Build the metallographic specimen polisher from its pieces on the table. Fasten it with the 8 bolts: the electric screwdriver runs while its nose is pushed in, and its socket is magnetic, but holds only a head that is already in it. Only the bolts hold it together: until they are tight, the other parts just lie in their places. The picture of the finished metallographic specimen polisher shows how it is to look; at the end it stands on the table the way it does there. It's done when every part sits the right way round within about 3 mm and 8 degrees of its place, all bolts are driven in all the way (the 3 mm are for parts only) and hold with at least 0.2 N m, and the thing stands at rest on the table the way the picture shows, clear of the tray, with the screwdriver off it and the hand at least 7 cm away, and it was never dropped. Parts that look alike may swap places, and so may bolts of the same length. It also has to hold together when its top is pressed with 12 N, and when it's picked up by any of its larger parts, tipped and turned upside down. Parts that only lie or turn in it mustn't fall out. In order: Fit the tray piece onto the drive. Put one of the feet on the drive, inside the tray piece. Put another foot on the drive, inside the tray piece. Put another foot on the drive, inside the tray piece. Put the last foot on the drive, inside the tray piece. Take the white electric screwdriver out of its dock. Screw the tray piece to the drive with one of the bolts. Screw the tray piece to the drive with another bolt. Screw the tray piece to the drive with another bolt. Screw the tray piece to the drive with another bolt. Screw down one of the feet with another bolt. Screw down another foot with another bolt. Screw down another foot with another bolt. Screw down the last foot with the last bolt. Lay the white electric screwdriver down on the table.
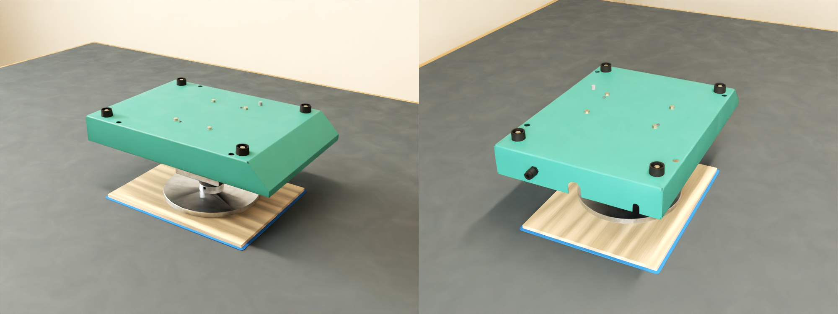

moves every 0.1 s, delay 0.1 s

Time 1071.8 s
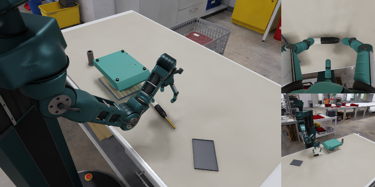C542 R527677443502600497496497400087t500448652i545526652m455526652e485661395

hold
hold
hold
hold
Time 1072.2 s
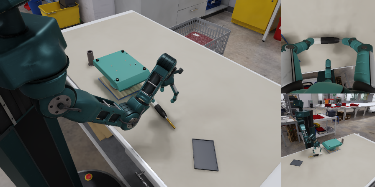C542 R527678443502600497496497400087t500448652i545526652m455526652e485661395

hold
hold
hold
hold
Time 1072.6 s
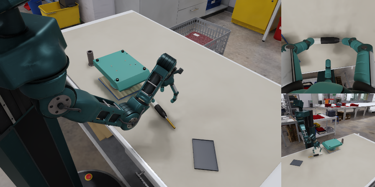C542 R527678443502600497496497400087t500448652i545526652m455526652e485661395

done
